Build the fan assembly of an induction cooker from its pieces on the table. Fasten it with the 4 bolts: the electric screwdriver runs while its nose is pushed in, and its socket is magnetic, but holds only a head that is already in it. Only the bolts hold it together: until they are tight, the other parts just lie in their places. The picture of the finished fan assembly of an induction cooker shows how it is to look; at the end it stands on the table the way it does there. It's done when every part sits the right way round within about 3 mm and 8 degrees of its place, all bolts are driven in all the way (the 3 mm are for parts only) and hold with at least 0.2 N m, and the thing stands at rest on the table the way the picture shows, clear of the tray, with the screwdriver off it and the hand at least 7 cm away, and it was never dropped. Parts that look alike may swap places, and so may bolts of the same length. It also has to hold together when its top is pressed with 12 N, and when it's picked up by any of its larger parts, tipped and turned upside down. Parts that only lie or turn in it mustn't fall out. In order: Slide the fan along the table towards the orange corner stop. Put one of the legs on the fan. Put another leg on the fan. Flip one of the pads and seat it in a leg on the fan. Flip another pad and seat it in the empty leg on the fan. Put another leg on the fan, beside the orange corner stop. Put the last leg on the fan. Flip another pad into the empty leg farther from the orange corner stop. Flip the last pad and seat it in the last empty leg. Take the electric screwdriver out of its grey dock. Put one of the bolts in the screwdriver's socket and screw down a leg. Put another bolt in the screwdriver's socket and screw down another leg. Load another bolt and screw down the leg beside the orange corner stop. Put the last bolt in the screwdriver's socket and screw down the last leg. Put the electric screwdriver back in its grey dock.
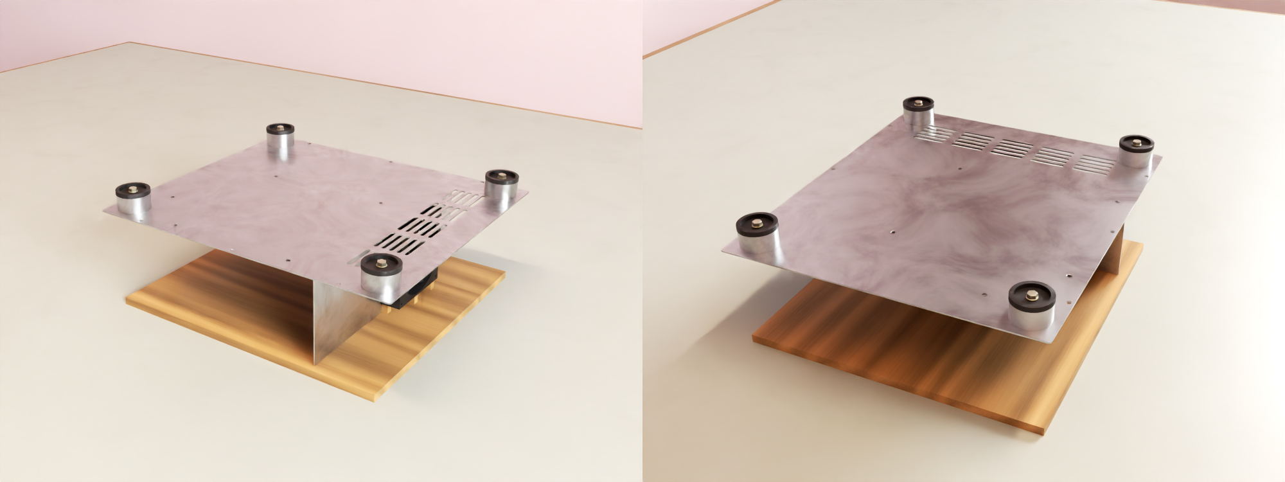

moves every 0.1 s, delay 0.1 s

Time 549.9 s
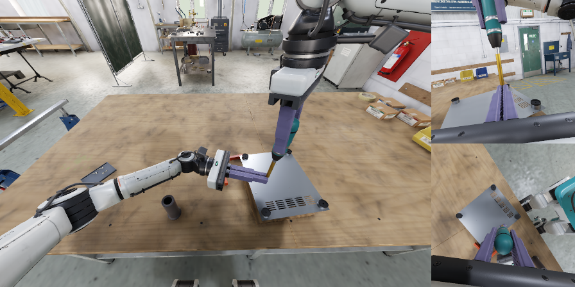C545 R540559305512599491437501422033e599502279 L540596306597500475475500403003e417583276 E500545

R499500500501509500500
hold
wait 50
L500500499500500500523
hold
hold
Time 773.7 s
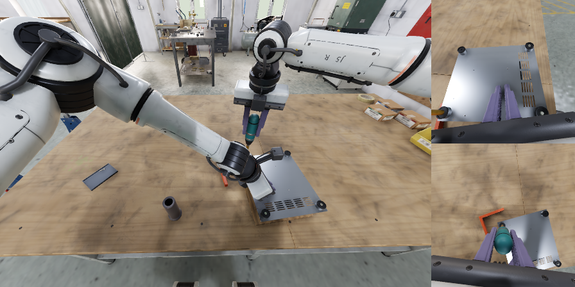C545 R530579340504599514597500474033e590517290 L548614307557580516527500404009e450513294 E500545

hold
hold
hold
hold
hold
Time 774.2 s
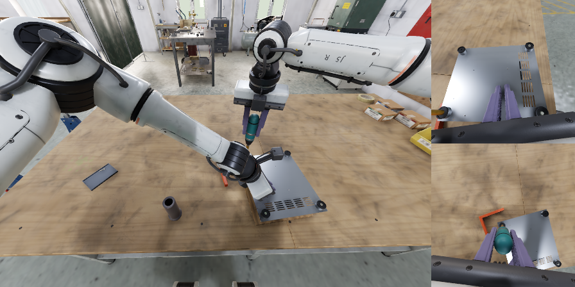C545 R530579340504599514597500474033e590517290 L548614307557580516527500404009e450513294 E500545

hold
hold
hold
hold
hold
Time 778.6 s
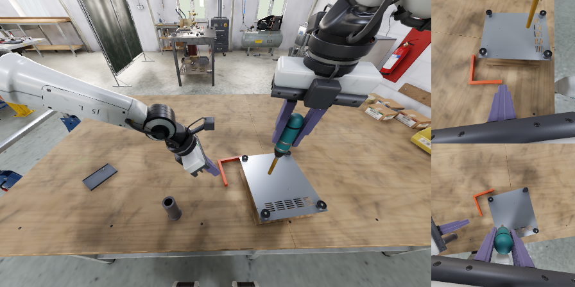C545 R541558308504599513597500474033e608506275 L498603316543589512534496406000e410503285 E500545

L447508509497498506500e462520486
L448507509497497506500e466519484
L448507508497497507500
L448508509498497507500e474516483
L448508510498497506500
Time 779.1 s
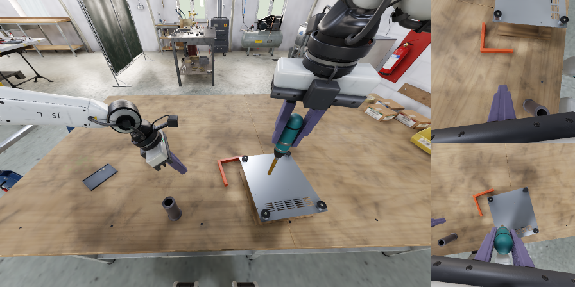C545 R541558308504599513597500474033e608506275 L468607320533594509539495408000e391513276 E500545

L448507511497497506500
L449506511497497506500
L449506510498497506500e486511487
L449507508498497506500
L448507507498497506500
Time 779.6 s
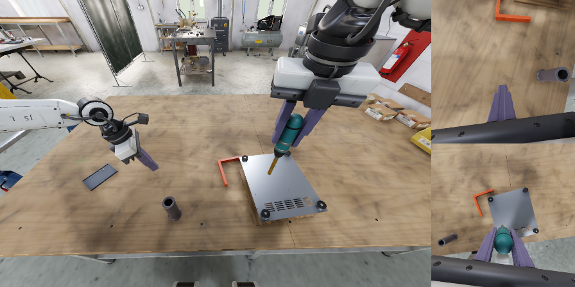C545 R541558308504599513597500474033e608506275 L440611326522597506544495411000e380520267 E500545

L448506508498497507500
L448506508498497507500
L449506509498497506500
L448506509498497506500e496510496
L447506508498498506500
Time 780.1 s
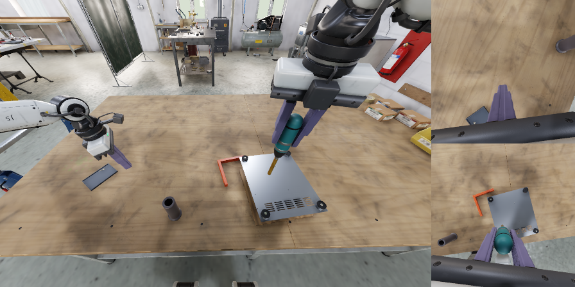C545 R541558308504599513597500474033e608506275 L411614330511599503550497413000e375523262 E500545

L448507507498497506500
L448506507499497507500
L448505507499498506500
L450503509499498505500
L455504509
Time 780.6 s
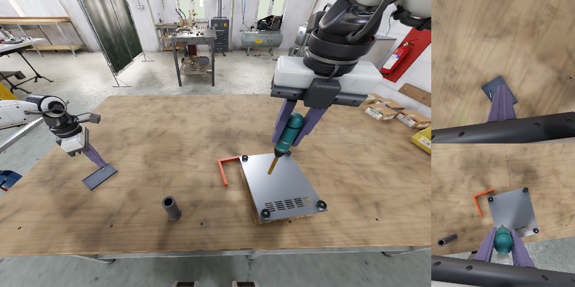C545 R541558308504599513597500474033e608506275 L381617334501600500554499416000e375527262 E500545

L463503508500499502500
L475503505
L486502503
L494501501501500501500
hold
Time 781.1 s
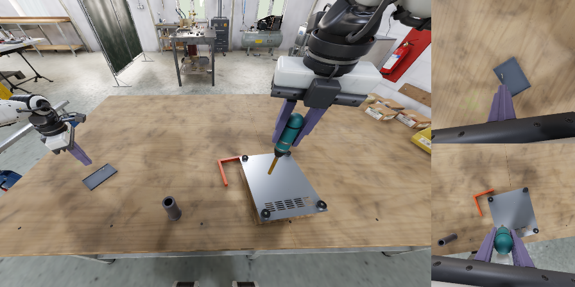C545 R541558308504599513597500474033e608506275 L366618337499600499555500417000e377530266 E500545

hold
hold
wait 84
L501503501
L502508502
L505515502
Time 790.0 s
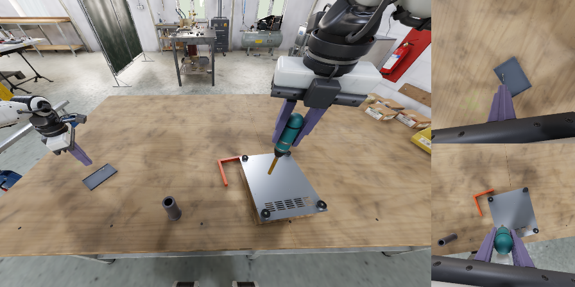C545 R541558308504599513597500474033e608506275 L367620337498600500555501417000e377531266 E500545

L507519503
L506520502500501500500e506505508
L504519502
L502515501
L501512500
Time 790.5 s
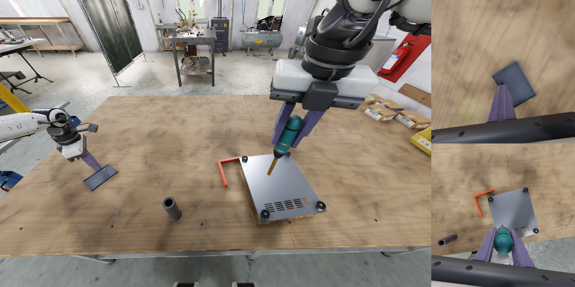C545 R541559308504599513597500474033e608506275 L369631338498600499554500416000e380535269 E500545

L500508500
L500506500
L500503500
L499503500
hold
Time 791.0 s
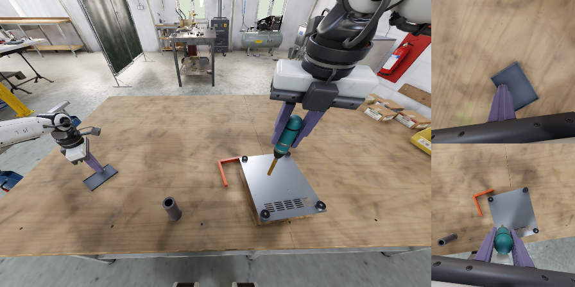C545 R541559308504599513597500474033e608506275 L369634338498600500554501416000e380537270 E500545

L500503499
hold
hold
hold
hold
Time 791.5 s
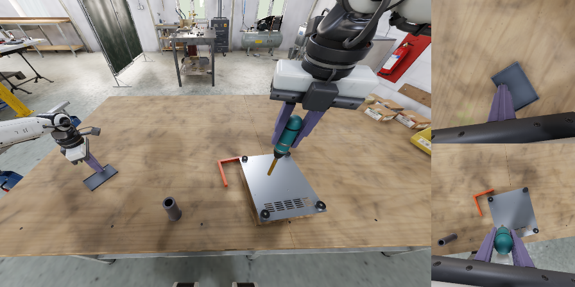C545 R541559308504599513597500474033e608506275 L369634339498600500554501416000e380537270 E500545

hold
hold
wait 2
L501503498
L502503497
L503503496
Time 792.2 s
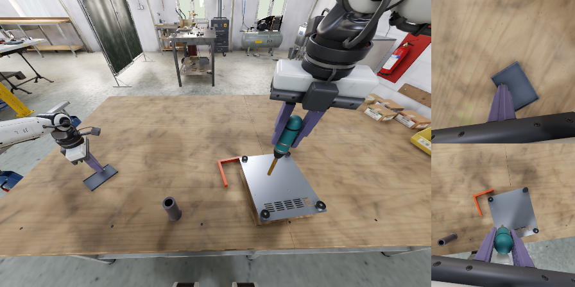C545 R541559308504599513597500474033e608506275 L369634338498600500554501416000e380537270 E500545

L503503496
L504503496
L504503496
L503503496
L502503496
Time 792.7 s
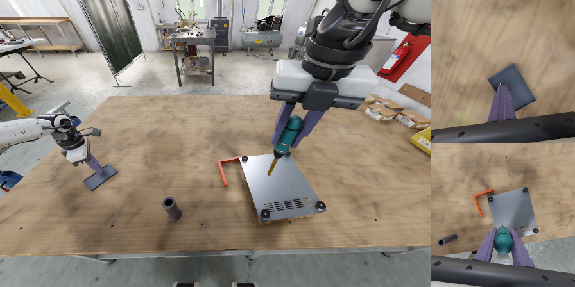C545 R541559308504599513597500474033e608506275 L371634337498600500554501416000e379536268 E500545

L502503496
hold
L500501498
L500498498
L500496499499500500514
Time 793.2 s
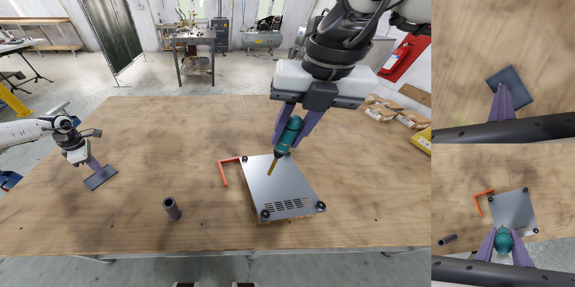C545 R541559308504599513597500474033e608506275 L372634336498600500554501416000e378536267 E500545

L500497500500500500511
hold
hold
hold
hold
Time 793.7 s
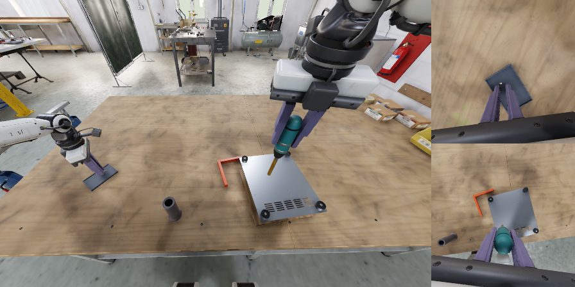C545 R541559308504599513597500474033e608506275 L372633336498600500554501416013e378535267 E500545

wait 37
L500500500500500500503
L500500500499501501500
L499501501498502503500
L498501502497503505500
L498502502496505507495
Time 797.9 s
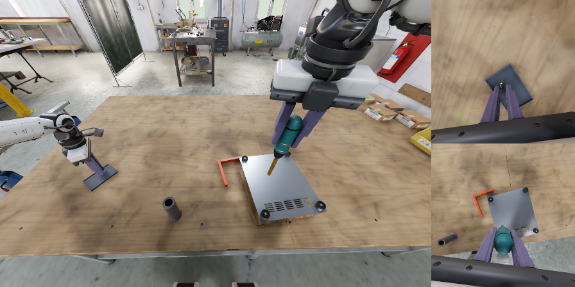C545 R541559308504599513597500474033e608506275 L372633336495600498553500415014e379536268 E500545

L499503501497504506500
L500504500498502504500
L500503500499501502500
L500502501
hold
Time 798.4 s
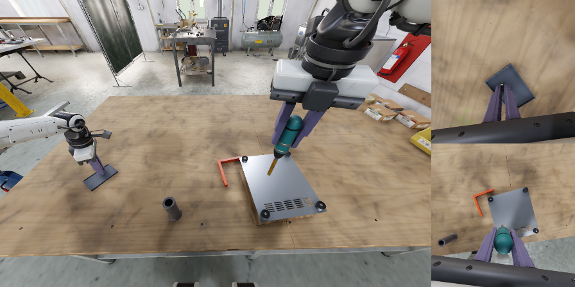C545 R541559308504599513597500474033e608506275 L372635336487599494548501412008e382536273 E500545

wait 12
L499501500500500500492
hold
hold
hold
hold
hold
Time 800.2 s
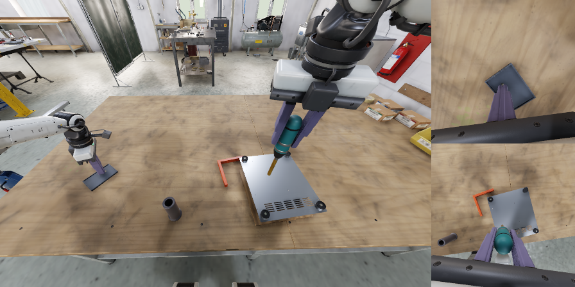C545 R541559308504599513597500474033e608506275 L371635336487599493548500412000e383536273 E500545

hold
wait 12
L500501500500500500509
L500499500
L500495499
L500486499
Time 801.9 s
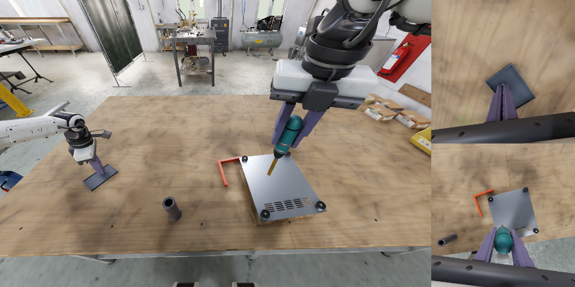C545 R541559308504599513597500474033e608506275 L372635336487599494548501412002e383536273 E500545

L502476499500500499500
L512467498499501496500e492489491
Re499502500 L524461496498503494500
L533465495497504490500e496489493
L541471494496505486500
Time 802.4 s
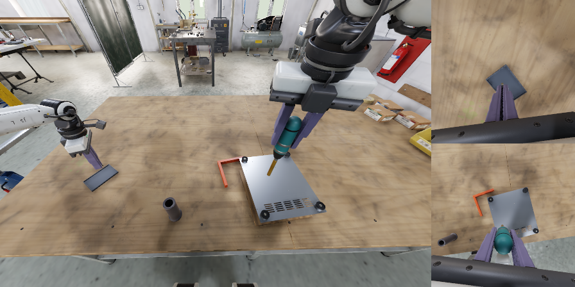C545 R541559308504599513597500474033e608506275 L377620336492599493546498411002e379531268 E500545

L545477494496506483500
L547483492497507483500
L548487492498507483500
L548489492498506482500
L549490493498506482500
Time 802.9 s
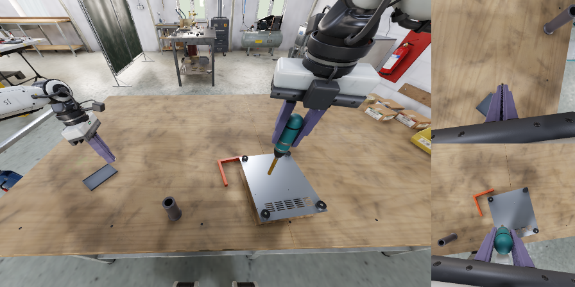C545 R541558308504599513597500474033e608506275 L402608332520597488532482407002e378528267 E500545

L550491493499506482500e502503503
L551492492499506483500
L551492493500505483500
L552494492500505482500
L552495492501505482500
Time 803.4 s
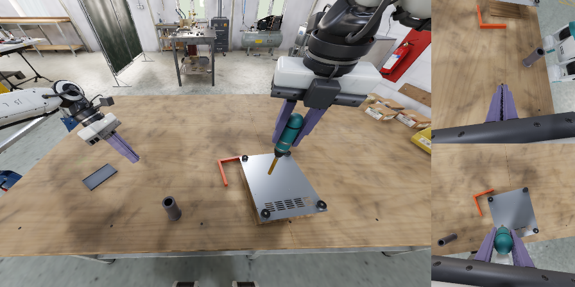C545 R541558308504599513597500474033e608506275 L430602328548586482513472405002e379531268 E500545

L552496491501505482500
L552496491501504482500e504512505
L552497490501504482500
L551497489502504482500
L550498489503503482500
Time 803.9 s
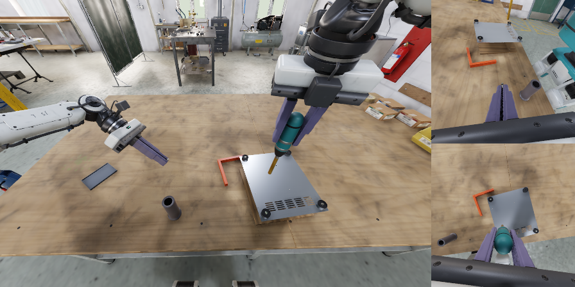C545 R541557308504599513597500474033e608505275 L459599323572565477495473404002e381537271 E500545

L550499490503503482500
L550500490502503482500
L550500489502502483500e514523507
L551499489503501483500
L552499490504501482500
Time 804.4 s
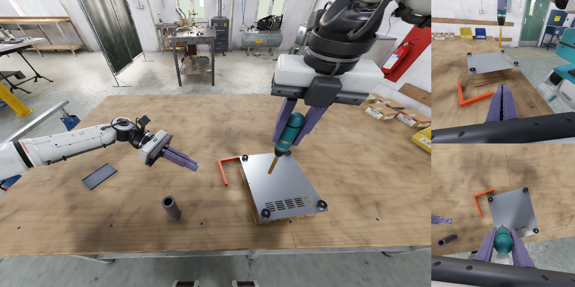C545 R541557308504599513597500474033e608506275 L487599317589539475481481404002e387550275 E500545

L551500490503501482500
L550499491503500483500
L549498490503499485500e527529504
L548498489502499487500
L547498489502500490500
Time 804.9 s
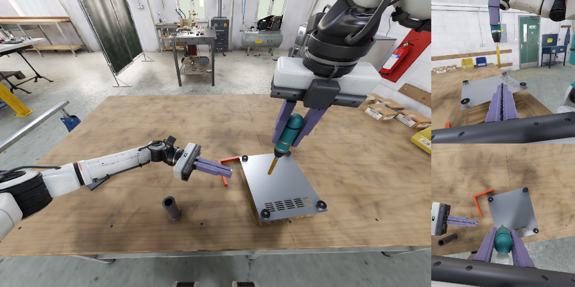C545 R541558308504599513597500474033e608506275 L516599312596510475475495403002e401568278 E500545

L544499490501500494500
L536499492501499498500
L527500493
L517500494500500500500
L509501496
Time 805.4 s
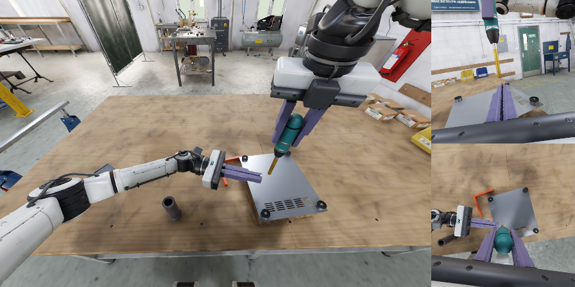C545 R541558308504599513597500474033e608506275 L537598307597500475475500403002e415577280 E500545

L504500499
L501500500
L500500500
hold
hold
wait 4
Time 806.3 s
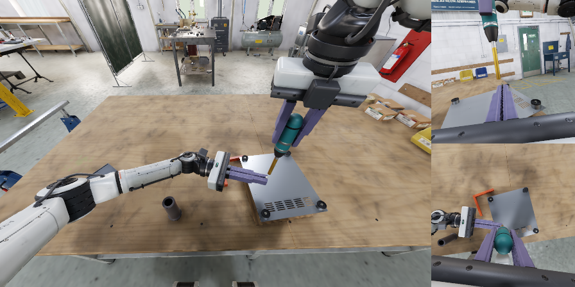C545 R541558308504599513597500474033e608506275 L540598306597500475475499403002e416578280 E500545

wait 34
R499500499
R498501499
R497502498
R497503496
R498504497
R499504499
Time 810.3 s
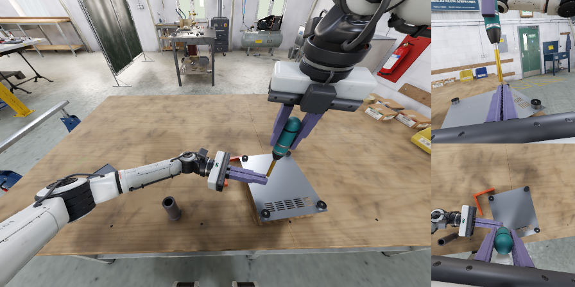C545 R540560307504599513597500474033e608506275 L540598306597500475475499403002e416578280 E500545

R499503500
R499503500
R500503500
L500498500500500499509
R500501500
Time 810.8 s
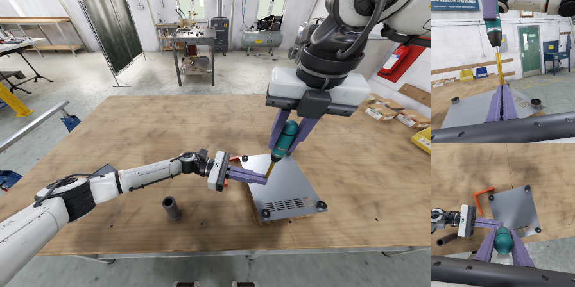C545 R539562307503599513597500474033e608507276 L540599306597501475475499403003e416578280 E500545

R500501500500501500500
R500501499500508500500
R500500499500515500500
R500499499500518500500
R500499500500519500500
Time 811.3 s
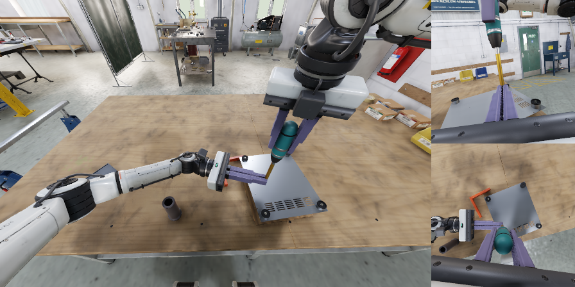C545 R539562307506599512591500459033e607506276 L540598306597500475475500403003e416578280 E500545

R501500500500519500500
R501500500500519500500e496493499
R501500500500519500500 Le499496502
R500499499501519500500
R500499499501519500500 L500499500
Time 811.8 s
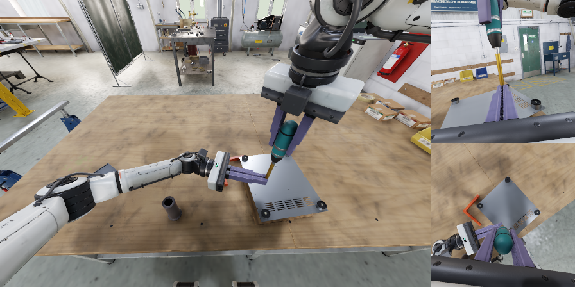C545 R540562307510599509570500429033e604503277 L540598306597500475475500403003e416577280 E500545

R501500499500519500500
R501499500500519500500
R500499499500519500500
R500500499500519500500
R500500499500519500500
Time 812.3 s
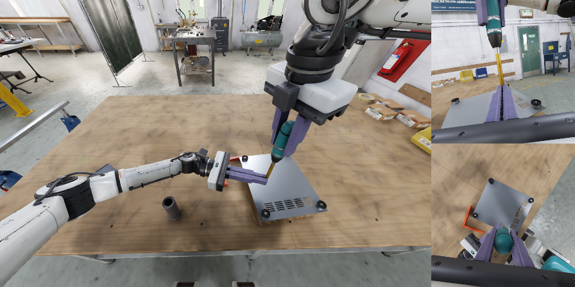C545 R540562306513599505539500408033e602502277 L540598306597500475475500403003e416577280 E500545

R500500500500519500500
R500500499500516500500
R500500499500502500500
R500500500500489500500
R500500500500490500500e502499498
